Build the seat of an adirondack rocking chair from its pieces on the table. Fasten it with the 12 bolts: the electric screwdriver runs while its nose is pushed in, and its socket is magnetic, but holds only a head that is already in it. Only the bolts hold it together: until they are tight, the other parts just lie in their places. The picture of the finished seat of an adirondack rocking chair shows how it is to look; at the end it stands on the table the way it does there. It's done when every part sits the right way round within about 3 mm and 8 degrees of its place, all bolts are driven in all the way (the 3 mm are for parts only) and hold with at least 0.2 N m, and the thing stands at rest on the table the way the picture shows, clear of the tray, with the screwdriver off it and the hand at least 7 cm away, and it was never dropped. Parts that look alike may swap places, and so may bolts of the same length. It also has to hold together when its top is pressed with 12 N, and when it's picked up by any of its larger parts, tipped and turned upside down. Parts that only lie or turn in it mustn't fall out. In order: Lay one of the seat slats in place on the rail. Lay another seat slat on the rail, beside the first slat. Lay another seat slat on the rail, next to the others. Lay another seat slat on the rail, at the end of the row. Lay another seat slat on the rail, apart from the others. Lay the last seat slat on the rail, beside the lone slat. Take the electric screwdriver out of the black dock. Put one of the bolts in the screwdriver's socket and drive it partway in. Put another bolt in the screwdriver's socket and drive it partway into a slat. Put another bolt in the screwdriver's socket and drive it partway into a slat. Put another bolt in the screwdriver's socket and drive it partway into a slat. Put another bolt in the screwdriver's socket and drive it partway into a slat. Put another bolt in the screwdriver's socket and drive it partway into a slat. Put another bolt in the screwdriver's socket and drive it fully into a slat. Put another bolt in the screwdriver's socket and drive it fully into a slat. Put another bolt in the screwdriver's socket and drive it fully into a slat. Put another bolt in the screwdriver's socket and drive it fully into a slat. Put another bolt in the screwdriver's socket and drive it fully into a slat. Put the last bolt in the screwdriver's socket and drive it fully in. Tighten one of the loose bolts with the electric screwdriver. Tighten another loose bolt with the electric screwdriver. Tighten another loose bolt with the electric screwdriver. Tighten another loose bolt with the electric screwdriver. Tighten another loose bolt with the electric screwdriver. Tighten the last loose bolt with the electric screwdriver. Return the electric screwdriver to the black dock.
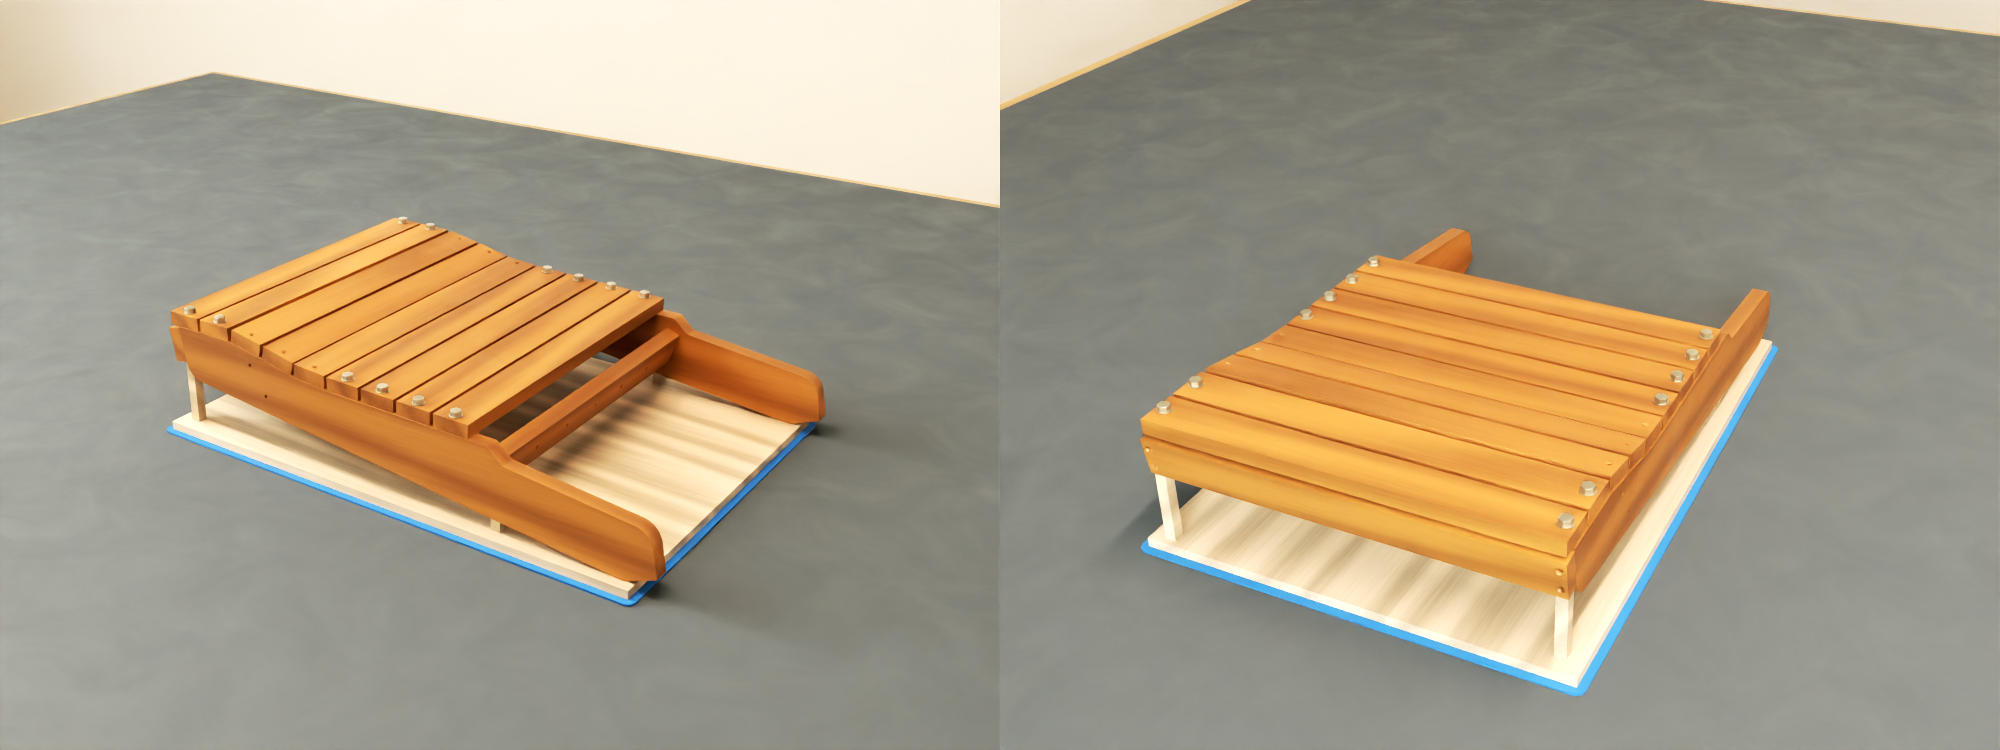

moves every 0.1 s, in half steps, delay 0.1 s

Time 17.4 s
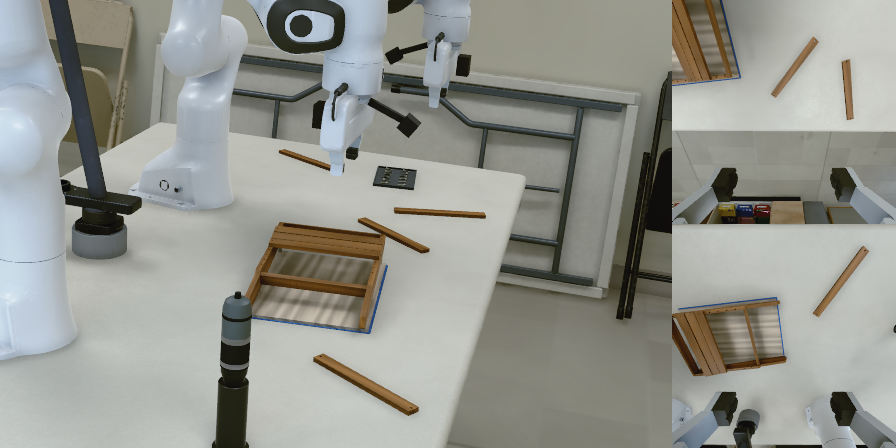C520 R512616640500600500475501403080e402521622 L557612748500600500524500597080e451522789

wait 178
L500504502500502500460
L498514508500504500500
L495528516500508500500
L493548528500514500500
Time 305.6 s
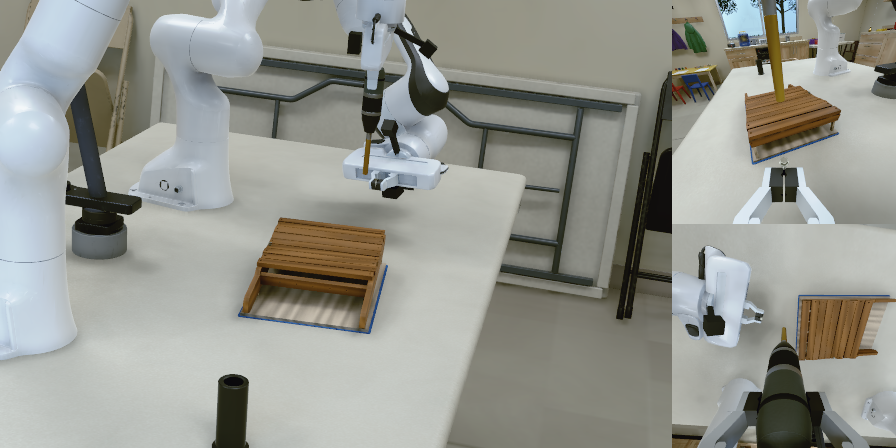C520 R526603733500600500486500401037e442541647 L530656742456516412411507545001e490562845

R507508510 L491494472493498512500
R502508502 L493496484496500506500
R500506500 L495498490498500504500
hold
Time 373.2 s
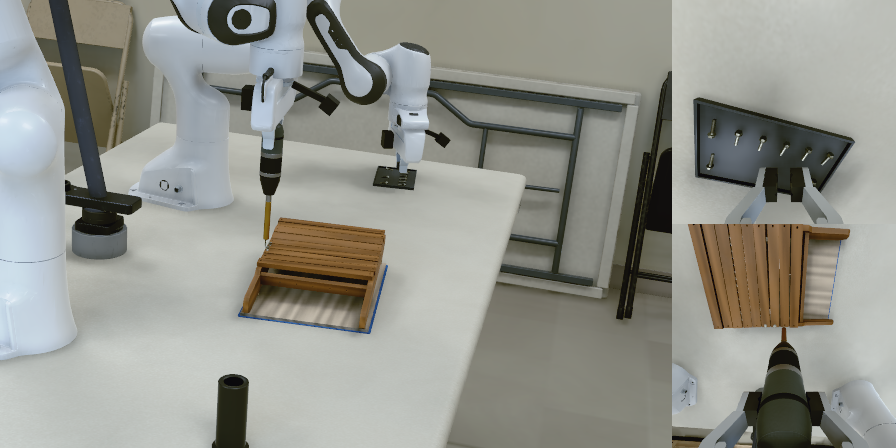C520 R482621681501600501486501401036e387522625 L551679853500600500518500402010e458558860

R500508498
R500506498
R500504500
R498504500
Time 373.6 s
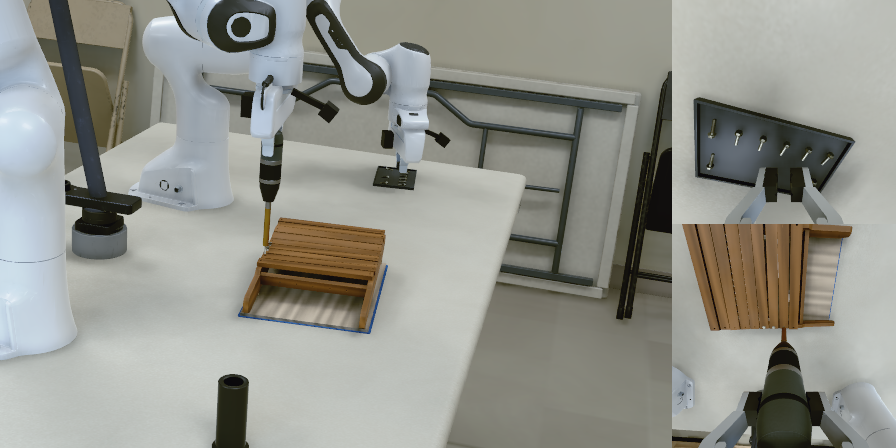C520 R482624681501600501486501401036e388522626 L551679853500600500518500402010e458558860

R498504500
hold
hold
hold
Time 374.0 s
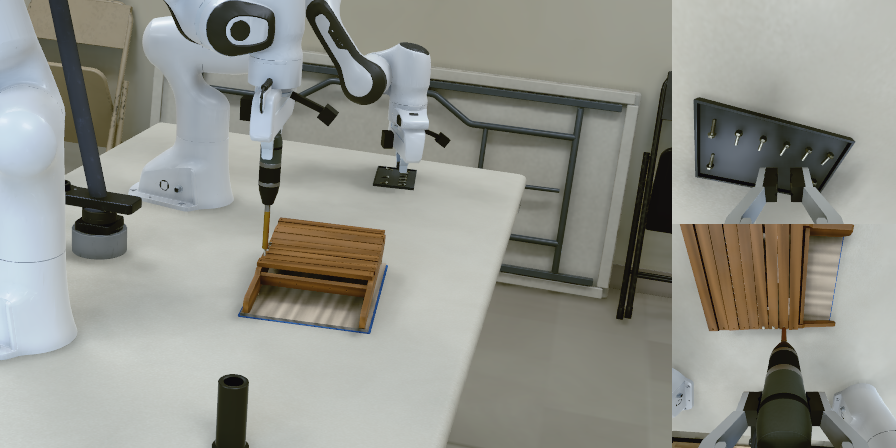C520 R482625681501600501486501401036e389522626 L551679853500600500518500402010e458558860

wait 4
R500502500
R500504500
R500504500
R500502500
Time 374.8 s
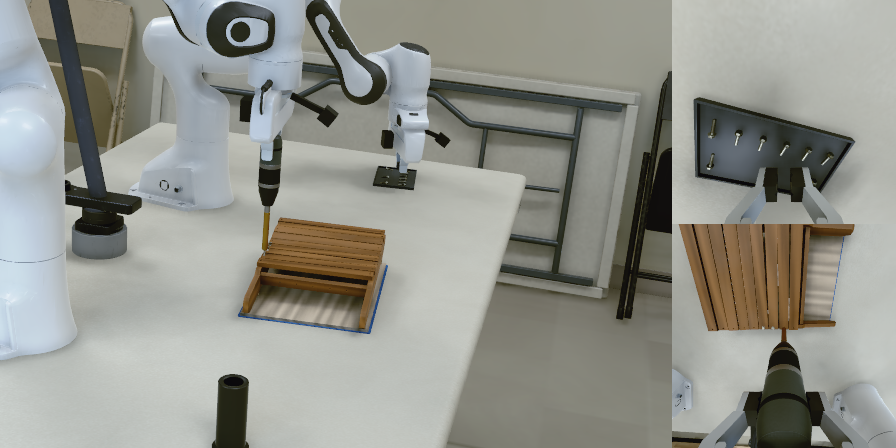C520 R482626681501600501486501401036e389522626 L551679853500600500518500402010e458558860

R500504500
hold
hold
hold
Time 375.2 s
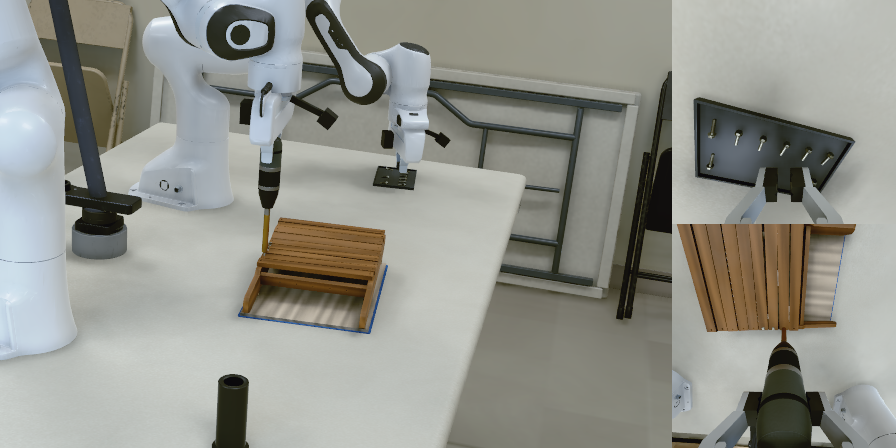C520 R482626681500600501486501401036e390522626 L551679853500600500518500402010e458558860

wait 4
R500500502
R500500504
R502498506
hold
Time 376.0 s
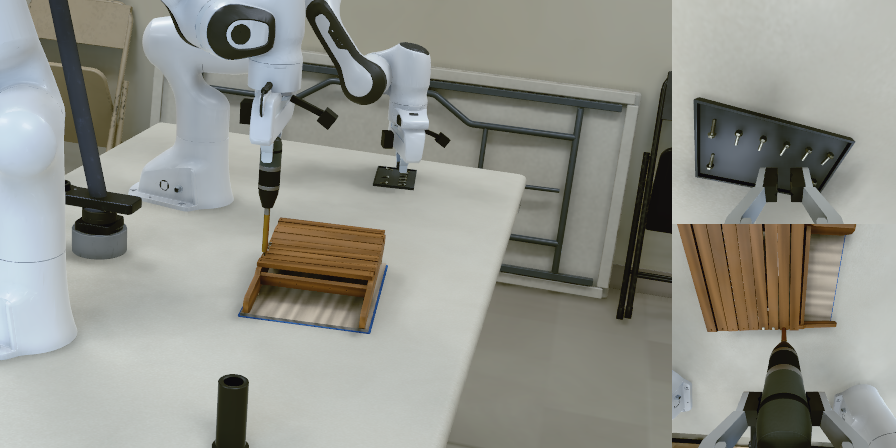C520 R482626681500600500486500401036e390521626 L551679853500600500518500402010e458558860

R500498502
hold
R500498498
hold
